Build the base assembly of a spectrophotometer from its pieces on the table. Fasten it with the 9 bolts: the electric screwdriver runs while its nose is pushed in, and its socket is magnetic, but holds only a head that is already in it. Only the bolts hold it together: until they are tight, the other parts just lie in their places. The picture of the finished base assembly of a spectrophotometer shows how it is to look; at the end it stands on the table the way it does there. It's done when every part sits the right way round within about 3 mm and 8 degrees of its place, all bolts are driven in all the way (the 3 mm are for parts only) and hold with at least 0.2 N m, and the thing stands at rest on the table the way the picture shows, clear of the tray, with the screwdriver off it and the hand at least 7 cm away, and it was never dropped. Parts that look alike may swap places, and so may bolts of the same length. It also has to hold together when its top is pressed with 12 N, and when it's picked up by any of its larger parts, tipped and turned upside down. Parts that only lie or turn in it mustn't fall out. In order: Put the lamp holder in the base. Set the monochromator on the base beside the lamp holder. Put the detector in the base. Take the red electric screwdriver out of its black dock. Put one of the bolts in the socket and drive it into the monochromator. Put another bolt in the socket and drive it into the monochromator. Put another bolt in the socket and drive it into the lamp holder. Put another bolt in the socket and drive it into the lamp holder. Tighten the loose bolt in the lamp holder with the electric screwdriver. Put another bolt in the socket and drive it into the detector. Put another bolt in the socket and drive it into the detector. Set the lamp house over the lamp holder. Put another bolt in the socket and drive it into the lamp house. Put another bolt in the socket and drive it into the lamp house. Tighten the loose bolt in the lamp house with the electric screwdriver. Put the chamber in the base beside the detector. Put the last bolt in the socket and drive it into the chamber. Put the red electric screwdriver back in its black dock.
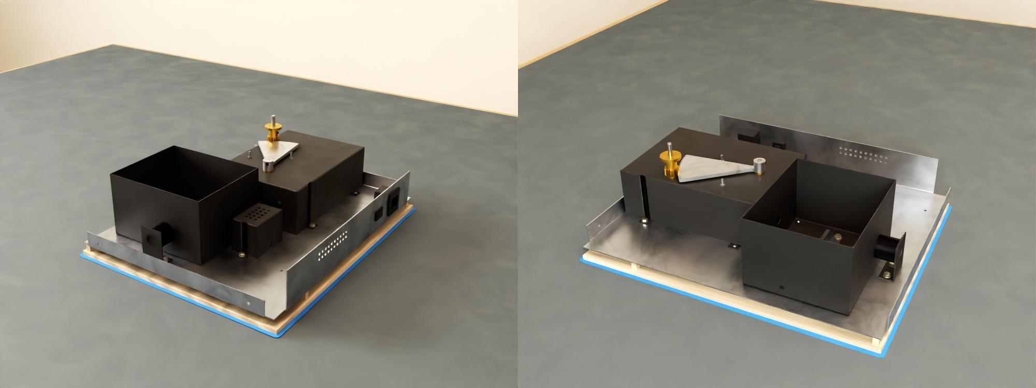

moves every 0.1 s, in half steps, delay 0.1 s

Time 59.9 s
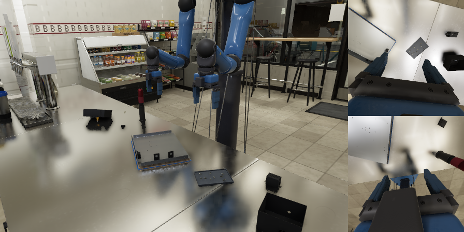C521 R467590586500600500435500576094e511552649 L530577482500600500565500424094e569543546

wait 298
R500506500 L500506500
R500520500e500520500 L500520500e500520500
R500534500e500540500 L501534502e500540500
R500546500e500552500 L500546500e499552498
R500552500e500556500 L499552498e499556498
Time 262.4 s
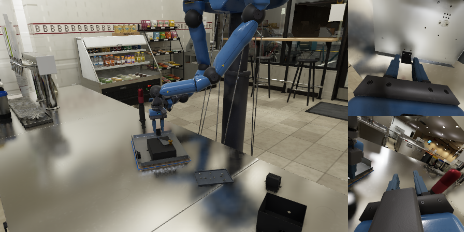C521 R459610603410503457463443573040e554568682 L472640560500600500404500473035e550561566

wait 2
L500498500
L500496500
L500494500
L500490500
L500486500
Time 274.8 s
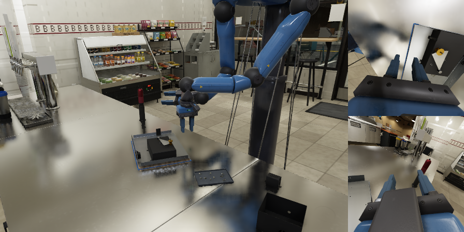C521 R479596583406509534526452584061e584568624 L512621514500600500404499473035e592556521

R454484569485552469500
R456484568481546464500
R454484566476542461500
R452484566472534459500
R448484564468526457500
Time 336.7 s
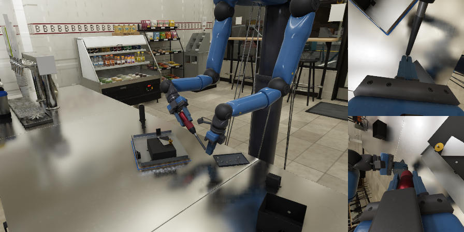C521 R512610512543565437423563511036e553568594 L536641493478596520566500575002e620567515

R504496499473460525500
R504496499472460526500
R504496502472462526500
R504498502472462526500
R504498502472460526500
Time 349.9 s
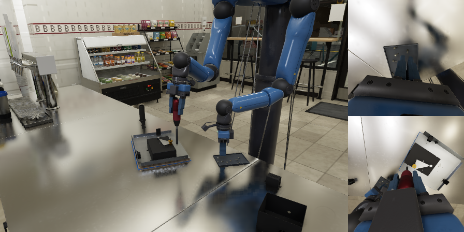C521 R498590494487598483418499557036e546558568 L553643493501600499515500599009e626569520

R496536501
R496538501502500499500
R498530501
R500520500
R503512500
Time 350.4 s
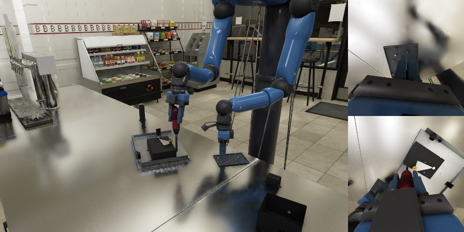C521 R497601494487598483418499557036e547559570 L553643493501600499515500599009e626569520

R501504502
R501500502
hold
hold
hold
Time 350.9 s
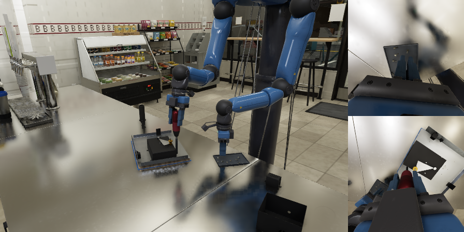C521 R497603494487598483418499557036e547559570 L553643493501600499515500599009e626569520

hold
hold
hold
hold
hold
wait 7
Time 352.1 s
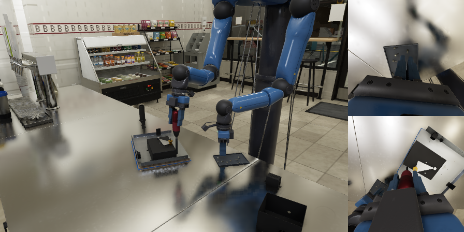C521 R497603493487598483418499557036e547559570 L553643493501600499515500599009e626569520

hold
hold
hold
hold
hold
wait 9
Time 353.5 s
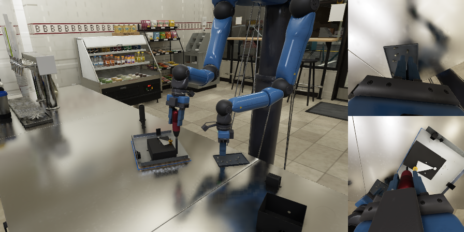C521 R497603493487598483418499557036e547559570 L553643493501600499515500599009e626569520

hold
hold
hold
hold
hold
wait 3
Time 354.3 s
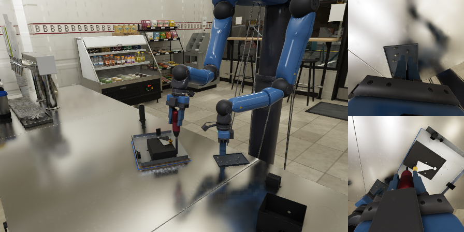C521 R497603493487598483418499557036e547559570 L553643493501600499515500599009e626569520

hold
hold
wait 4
R499496498
R496498498
R494500499
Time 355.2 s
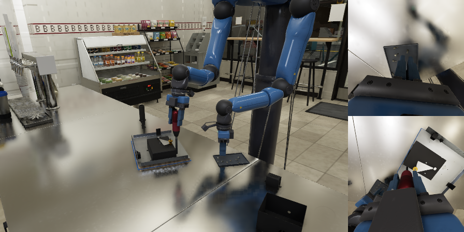C521 R497603493487598483418499557036e547559570 L553643493501600499515500599009e626569520

hold
R498500501
R498502501
R500502500
R500502500
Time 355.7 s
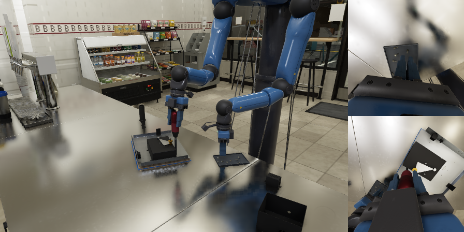C521 R496604493488598483418499557036e546559569 L553643493501600499515500599009e626569520

R500502500500500503500
R500504500
R500502500
hold
hold
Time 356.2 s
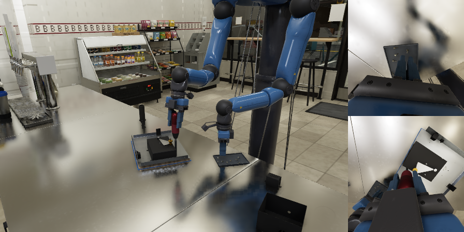C521 R496605493487598483418499557036e546559569 L553643493501600499515500599009e626569520

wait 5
R498498501
R498500501
R498502501
R500504500
R500506500
R500508500
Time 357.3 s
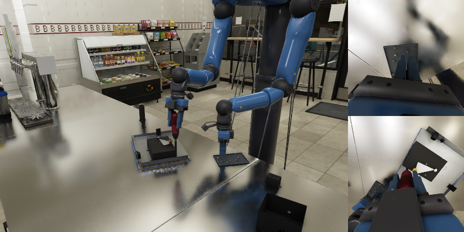C521 R496606493487598483418499557036e546559569 L553643493501600499515501599009e626569520

R500510500 L500500500
R498510501
R498510501
hold
hold
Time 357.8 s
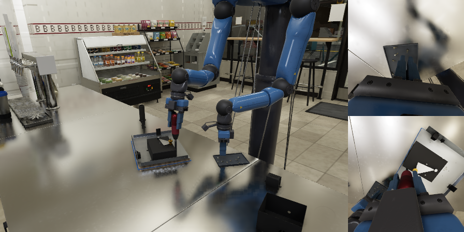C521 R496607493487598483418499557036e546559569 L553643493501600499515501599009e627569520

hold
hold
hold
hold
R500508500
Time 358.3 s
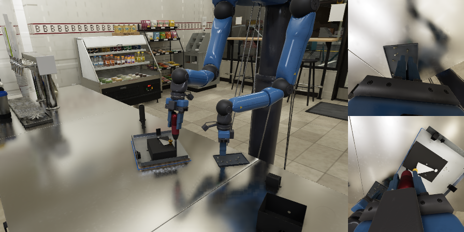C521 R496607493487598483418499557036e546559569 L553643493501600499515501599009e627569520

R500510500
hold
hold
R501508502
hold
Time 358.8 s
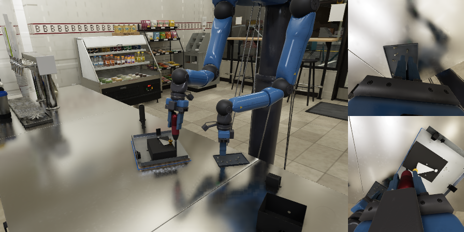C521 R496607493487598483418499557036e546559569 L553643493501600499515501599009e627569520

hold
hold
R500510503
hold
hold
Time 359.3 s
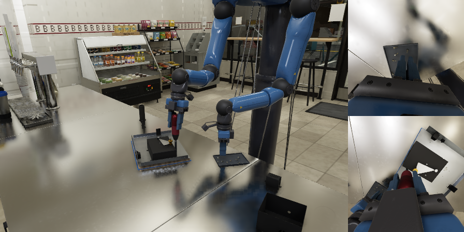C521 R496607493487598483418499557036e546559570 L553643493501600499515501599009e627569520

hold
hold
hold
hold
R500508500
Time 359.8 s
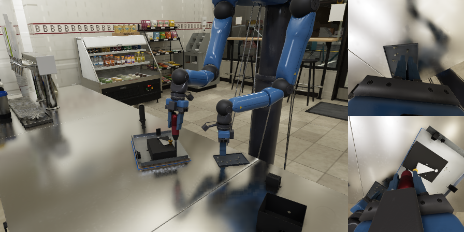C521 R496607493487598483418499557036e546559570 L553643493501600499515501599009e627569520

hold
hold
hold
hold
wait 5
R500504503
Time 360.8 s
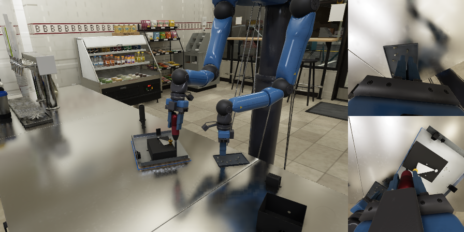C521 R496607493487598483418499557036e546559569 L553643493501600499515501599009e627569520

R500498503
R500498503
R500500500
hold
hold
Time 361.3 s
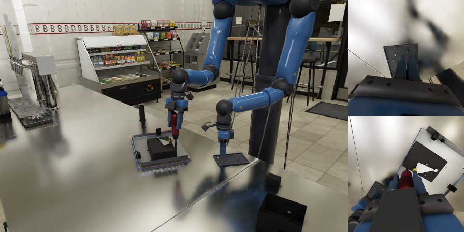C521 R496607493487598483418499557036e546559570 L553643493501600499515500599009e627569520

hold
hold
hold
hold
hold
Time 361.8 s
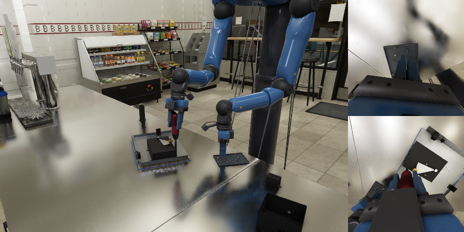C521 R496607493487598483418499557036e546559570 L553643493501600499515501599009e627569520

hold
hold
hold
hold
hold
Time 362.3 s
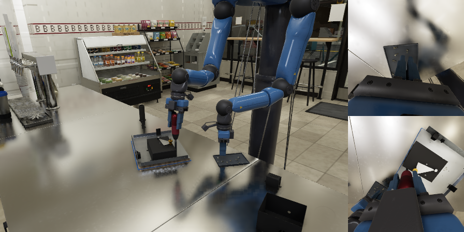C521 R496607493487598483418499557036e547559570 L553643493501600499515501599009e627569520

hold
hold
hold
hold
hold
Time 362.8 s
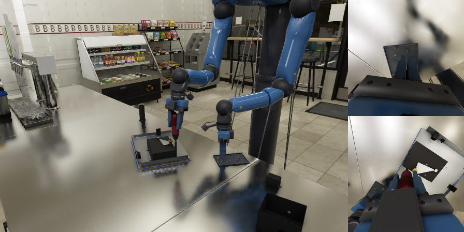C521 R496607493487598483418499557036e547559570 L553643493501600499515501599009e627569520

hold
hold
hold
hold
hold
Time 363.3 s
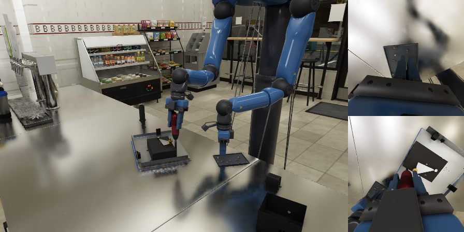C521 R496607493487598483418499557036e547559570 L553643493501600499515501599009e627569520

hold
hold
hold
hold
hold
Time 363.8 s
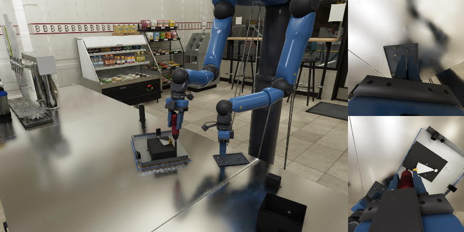C521 R496607493487598483418499557036e547559570 L553643493501600499515501599009e627569520

hold
hold
hold
hold
hold
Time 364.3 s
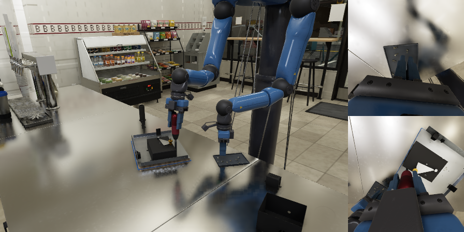C521 R496607493487598483418499557036e547559570 L553643493501600499515501599009e627569520

hold
hold
hold
hold
hold
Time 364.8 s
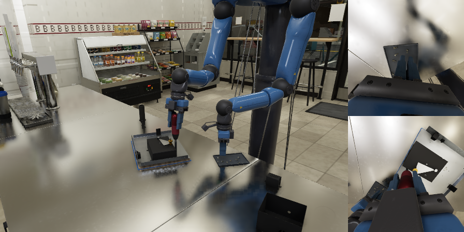C521 R496607493487598483418499557036e547559570 L553643493501600499515501599009e627569520

hold
hold
hold
hold
hold
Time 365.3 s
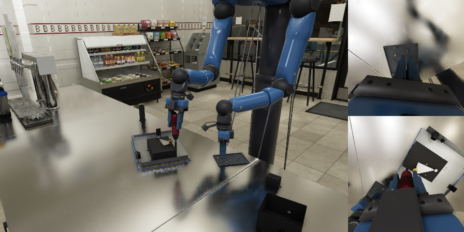C521 R496607493487598483418499557036e546559570 L553643493501600499515501599009e627569520

hold
hold
hold
hold
hold
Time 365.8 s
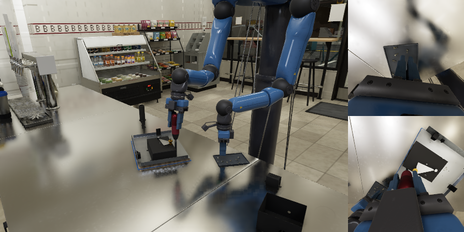C521 R496607493487598483418499557036e546559570 L553643493501600499515501599009e627569520

hold
hold
hold
hold
hold
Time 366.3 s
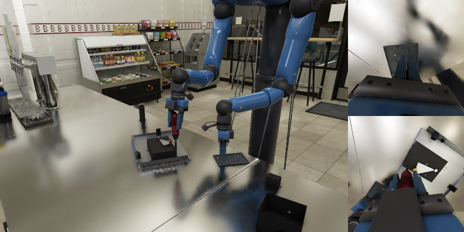C521 R496607493487598483418499557036e546559570 L553643493501600499515501599009e627569520

hold
hold
hold
hold
hold
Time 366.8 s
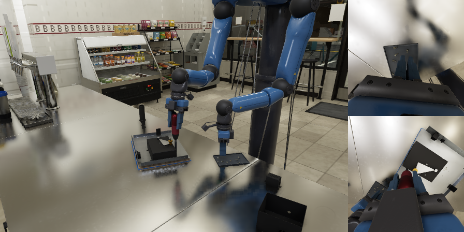C521 R496607493487598483418499557036e546559570 L553643493501600499515501599009e627569520

hold
hold
hold
hold
hold
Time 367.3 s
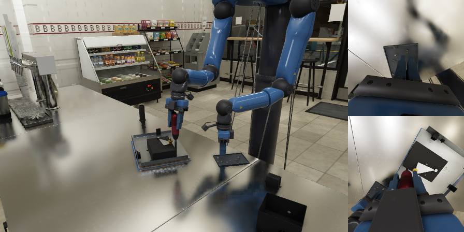C521 R496607493487598483418499557036e547559570 L553643493501600499515501599009e627569520

R498496501 L500504500
R500492500 L498510501
R501482502 L498514501
R504468502 L498514501
R506456501 L500514503
R506446501 L500514503
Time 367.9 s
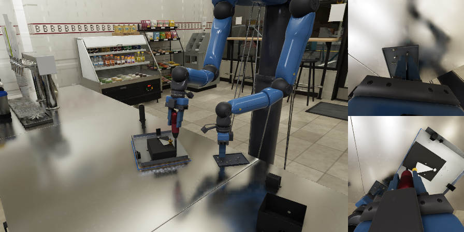C521 R496604493487598483418499557036e547559570 L552646493501600499515500599009e626569519

R504440499 L501512502
R504442499 L500508500
R503456500 L500506500
R500474500
R500488500
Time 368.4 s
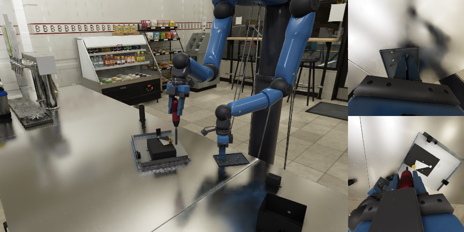C521 R497589493486598483418498557036e545557567 L552649493501600499515500599009e625569519

hold
hold
L500502500500500500491
hold
hold
hold
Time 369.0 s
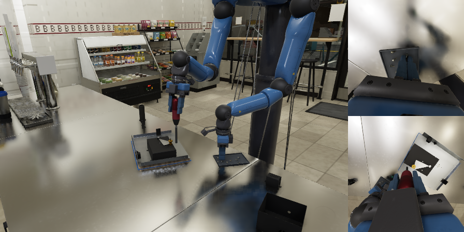C521 R497588493486598483418498557036e545557567 L552649493501600500515500599002e625569519

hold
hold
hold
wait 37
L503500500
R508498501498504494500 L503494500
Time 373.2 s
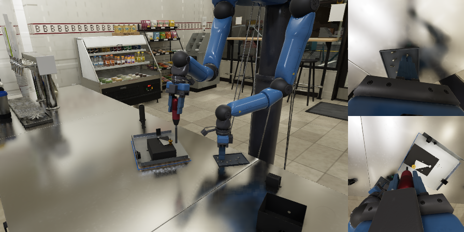C521 R497589493486598483418498557036e545557567 L552649493501600499515500599002e625569519

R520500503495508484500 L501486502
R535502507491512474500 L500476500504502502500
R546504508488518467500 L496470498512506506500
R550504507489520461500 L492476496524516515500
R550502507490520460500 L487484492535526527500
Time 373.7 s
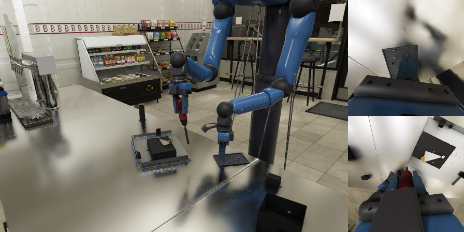C521 R507590495509596475429524566036e545559571 L551643493495599509522492597002e626569519

R548504507491518462500 L482488489539528539500
R544508505492514466500 L478490487537524547500
R536514501495510476500 L478488484531520555500
R525520497 L477484482521514562500
R518520497 L481486484511508554500
